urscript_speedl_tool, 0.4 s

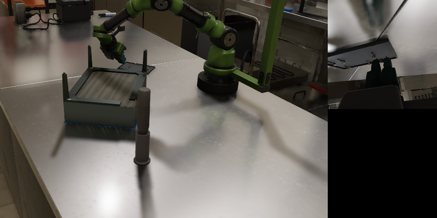R -158 558 1600, 33 72 61, -88 0 47, 6. Camera 604, 2 44 90, 100 -5 0

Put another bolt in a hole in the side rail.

speedl(in_tool([0.064, -0.015, -0.096, -0.02, 0.65, -0.05]), a=5)
rq_move(255)
